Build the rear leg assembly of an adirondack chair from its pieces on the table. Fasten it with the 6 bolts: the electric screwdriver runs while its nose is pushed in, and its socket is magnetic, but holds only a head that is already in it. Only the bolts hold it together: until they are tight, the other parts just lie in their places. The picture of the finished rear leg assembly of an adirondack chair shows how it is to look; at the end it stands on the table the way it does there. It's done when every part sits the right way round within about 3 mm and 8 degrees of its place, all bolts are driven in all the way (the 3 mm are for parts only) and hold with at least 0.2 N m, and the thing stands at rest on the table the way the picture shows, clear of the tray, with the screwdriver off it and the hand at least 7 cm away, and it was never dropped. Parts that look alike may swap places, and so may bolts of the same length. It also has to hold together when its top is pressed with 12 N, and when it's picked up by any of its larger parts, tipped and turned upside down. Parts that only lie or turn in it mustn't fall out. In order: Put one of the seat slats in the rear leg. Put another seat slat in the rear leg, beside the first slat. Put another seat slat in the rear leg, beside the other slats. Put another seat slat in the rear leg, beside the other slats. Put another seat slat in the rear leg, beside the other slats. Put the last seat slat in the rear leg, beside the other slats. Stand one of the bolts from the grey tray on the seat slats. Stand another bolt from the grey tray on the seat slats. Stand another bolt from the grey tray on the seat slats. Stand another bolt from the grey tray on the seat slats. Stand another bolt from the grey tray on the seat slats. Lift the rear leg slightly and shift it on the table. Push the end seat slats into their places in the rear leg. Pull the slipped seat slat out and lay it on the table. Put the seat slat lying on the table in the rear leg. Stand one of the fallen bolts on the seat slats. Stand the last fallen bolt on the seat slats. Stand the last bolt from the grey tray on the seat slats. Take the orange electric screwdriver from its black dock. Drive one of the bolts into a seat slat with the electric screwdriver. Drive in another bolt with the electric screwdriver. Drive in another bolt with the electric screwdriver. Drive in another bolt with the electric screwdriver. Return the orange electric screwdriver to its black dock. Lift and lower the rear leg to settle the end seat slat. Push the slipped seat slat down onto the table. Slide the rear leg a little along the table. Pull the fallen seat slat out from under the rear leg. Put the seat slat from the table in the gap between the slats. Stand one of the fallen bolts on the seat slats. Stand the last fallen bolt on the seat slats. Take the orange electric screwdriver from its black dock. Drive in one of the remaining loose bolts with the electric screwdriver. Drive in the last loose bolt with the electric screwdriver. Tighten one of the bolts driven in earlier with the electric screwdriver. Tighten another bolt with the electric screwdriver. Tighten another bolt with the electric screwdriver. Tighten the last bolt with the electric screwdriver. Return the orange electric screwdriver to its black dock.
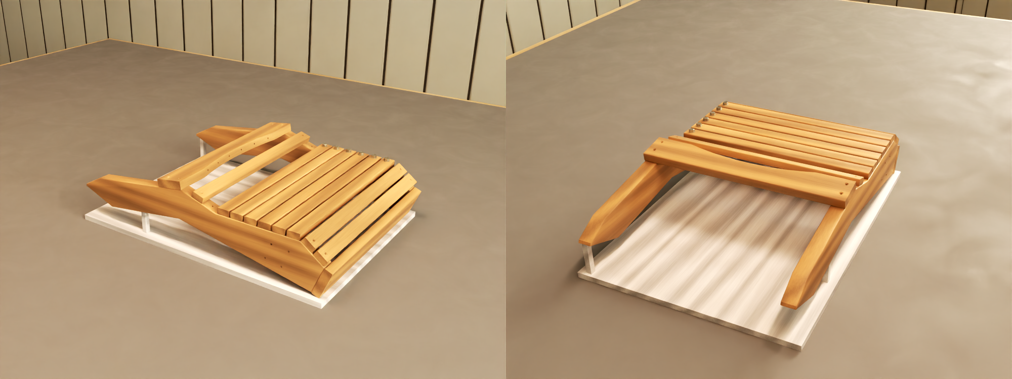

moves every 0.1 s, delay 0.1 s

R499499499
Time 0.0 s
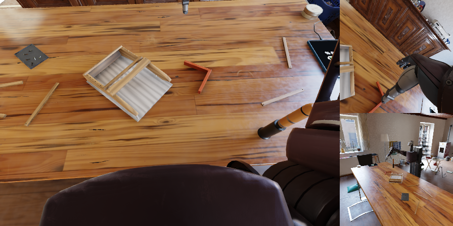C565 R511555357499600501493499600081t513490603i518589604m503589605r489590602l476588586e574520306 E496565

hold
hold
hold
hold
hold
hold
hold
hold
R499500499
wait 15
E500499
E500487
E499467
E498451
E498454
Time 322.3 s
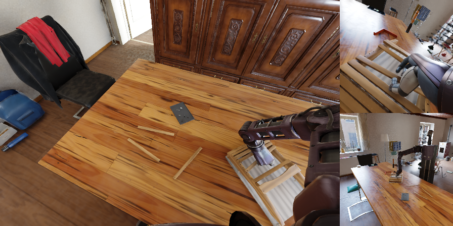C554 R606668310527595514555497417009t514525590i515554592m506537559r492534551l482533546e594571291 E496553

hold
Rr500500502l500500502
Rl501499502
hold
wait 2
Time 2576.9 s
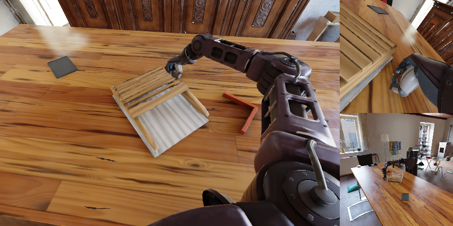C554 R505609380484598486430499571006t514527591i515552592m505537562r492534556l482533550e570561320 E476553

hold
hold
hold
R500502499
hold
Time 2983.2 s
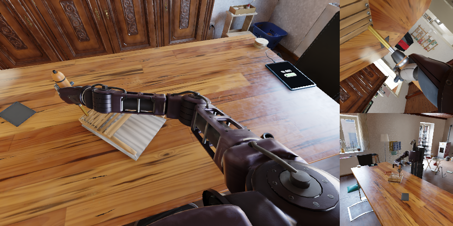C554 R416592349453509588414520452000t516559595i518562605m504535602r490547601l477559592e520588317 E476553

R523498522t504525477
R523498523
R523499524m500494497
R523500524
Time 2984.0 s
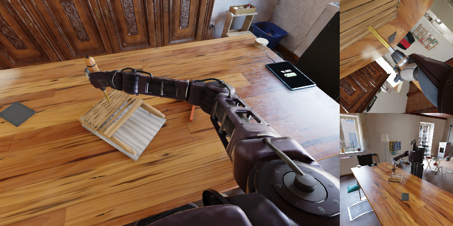C554 R435592368453508588414520452000t516559595i518562605m504535603r490547601l477559592e536581322 E476553

R520499519
R516501515
R512503510
R509503507
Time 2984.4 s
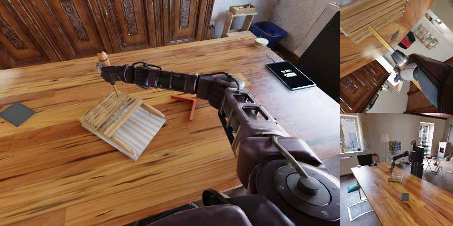C554 R441592375453508588414520452000t516559595i518562605m504535603r490547601l477559592e542577324 E476553

R507502504
R504501502
R502500500
hold
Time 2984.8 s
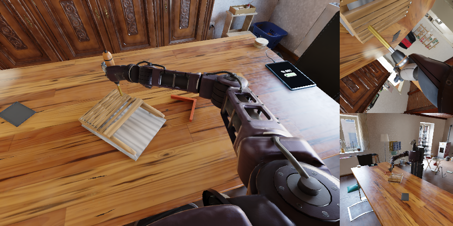C554 R444594378453509588414520452000t516559595i518562605m504535603r490547601l477559592e544576324 E476553

hold
hold
hold
hold
hold
hold
hold
hold
hold
Rm500493496
hold
hold
hold
hold
hold
Rm500494497
hold
hold
hold
hold
hold
hold
hold
hold
hold
hold
hold
hold
hold
hold
hold
hold
hold
hold
hold
hold
hold
hold
Rm500493496
hold
hold
hold
hold
hold
Rm500494497
hold
hold
hold
hold
hold
hold
hold
Rl499500500
hold
hold
Rl501499500
hold
hold
hold
Rm500493496
hold
hold
hold
hold
hold
hold
Rm500494497
hold
hold
hold
hold
hold
hold
hold
hold
hold
hold
hold
Rt503525477
hold
hold
Rt504525477
hold
hold
hold
hold
hold
hold
hold
hold
hold
Rm500493496
hold
hold
hold
hold
hold
hold
Rm500494497
hold
hold
hold
hold
hold
hold
hold
hold
hold
hold
hold
hold
hold
hold
hold
hold
hold
hold
hold
hold
Rm500493496
hold
hold
hold
hold
hold
hold
Rm500494497
hold
hold
hold
hold
hold
hold
hold
hold
hold
hold
hold
hold
hold
hold
hold
hold
hold
hold
hold
hold
hold
hold
Rm500493496
hold
hold
Rt505525477
hold
hold
Rt504525477
hold
Rm500494497
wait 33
Rm500493496
hold
hold
R500499499500501500500
R502499500500503500500
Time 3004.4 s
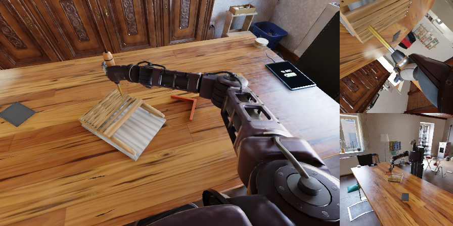C554 R445594378453509588414520452000t516559595i518562605m504535602r490547601l477558592e544576324 E476553

R503500500500506500500
R505501501500509500500
R505501502500511500500m500494497
R506501502500511500500
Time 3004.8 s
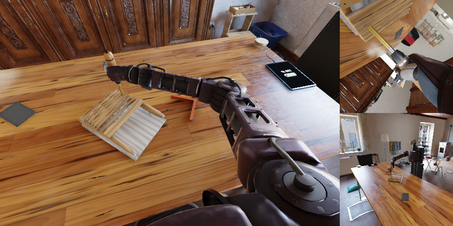C554 R447594379461508592410520460000t516559595i518562605m504535602r490547601l477558592e544580322 E476553

R505500501500510500500
R506500501500510500500
R504500500500508500500
hold
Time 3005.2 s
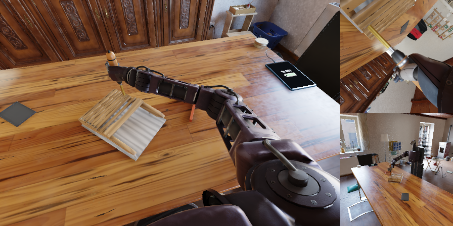C554 R449595380474508596406520473000t516559595i518562605m504535603r490547601l477558592e542586320 E476553

R501499500500502500500
R500499499
hold
hold
hold
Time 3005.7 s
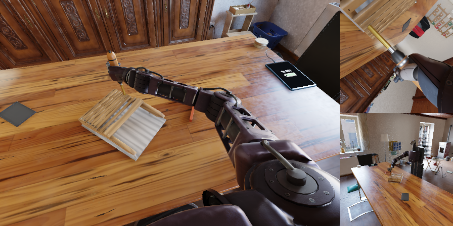C554 R450595381477508597405520476000t516559595i518562605m504535603r490547601l477558592e542588319 E476553

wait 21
Rm500493496
hold
hold
hold
Ri500484496
hold
hold
hold
hold
hold
Rm500494497
Rl501500500
hold
hold
Rl500501500
hold
hold
hold
hold
hold
hold
hold
hold
hold
hold
hold
hold
hold
hold
hold
hold
hold
hold
Rl501500500
hold
hold
hold
hold
hold
hold
hold
hold
Rl499500500
hold
hold
Rl501500500
Rl501499500
hold
Rl501500500
R500500499m500493496
R500501499
R500502499
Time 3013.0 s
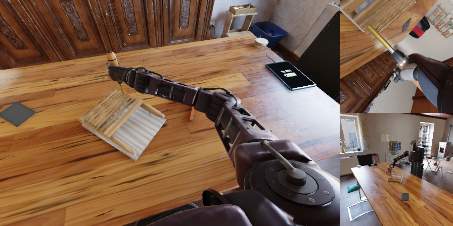C554 R450595381477508597405520476000t516559595i518562605m504535603r490547601l478559592e542588319 E476553

R500502498
R500502498i499484496
R499501498m500494497
Rl499500500
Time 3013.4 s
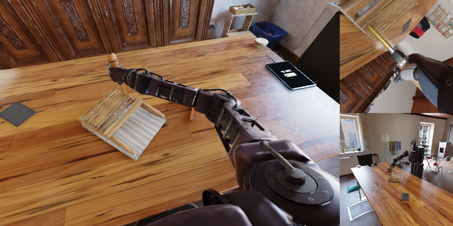C554 R450596381477508597405520475000t516559595i518562605m504535602r490547601l478559592e542589318 E476553

hold
hold
Rl501500500
Rl501499500
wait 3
R499500499
hold
R499501498
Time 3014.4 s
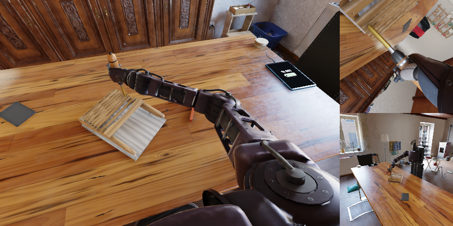C554 R450597381477508597405520476000t516559595i518562605m504535603r490547601l477559592e541589318 E476553

hold
hold
R500499499
R500500499
R500501499
